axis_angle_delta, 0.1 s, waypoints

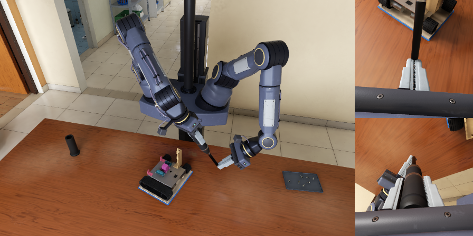R 439 140 243, -14 48 -87, -62 -73 -30, 32. L 412 235 90, 19 -71 -67, -96 -26 1, 1. Base. Camera 1143 244 915, -76 -20 -62, -24 97 -1

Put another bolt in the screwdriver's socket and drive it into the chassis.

right position: 0.0 0.0 0.1; rotation: 0.59 -0.64 0.48 0.4; gripper: 0.0
left position: 0.0 0.1 -0.1; rotation: 0.26 -0.19 -0.95 0.2; gripper: 0.0
base: 0.0 0.0 0.0
